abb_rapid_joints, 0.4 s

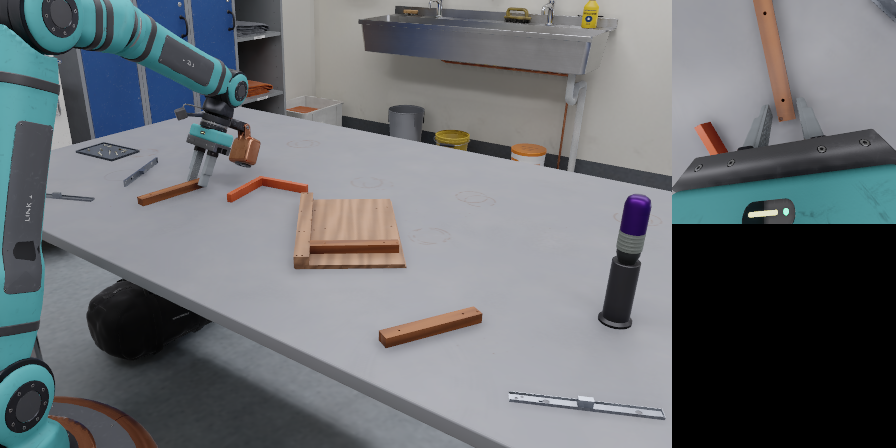R joints -34 16 101 9 87 19, 564 384 22, -43 -10 -90, -21 98 0, 36. Base. Camera 89 -968 526, 49 77 -41, 84 -54 -1
MoveAbsJ [-34.1,16.4,100.9,9.4,87.1,19.4], vmax, fine, tool0;
g_MoveTo 35.5;
Set_base [0.0,0.0,0.0];

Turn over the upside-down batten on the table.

MoveAbsJ [-34.1,16.5,100.9,9.4,87.0,19.4], vmax, fine, tool0;
g_MoveTo 29.5;
Set_base [0.1,0.0,0.0];
